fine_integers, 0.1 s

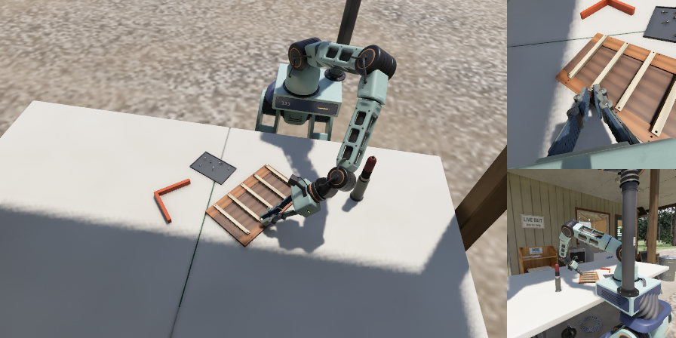R 609 -56 35, 14 -70 -70, -97 -23 3, 12. Base. Camera 1290 -49 1035, -66 -6 -75, -15 99 5
60935,-5574,3479,19734,-15402,8022,1167,0,0,0

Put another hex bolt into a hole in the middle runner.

60935,-5573,3879,19734,-15401,8022,1167,0,-11,-1
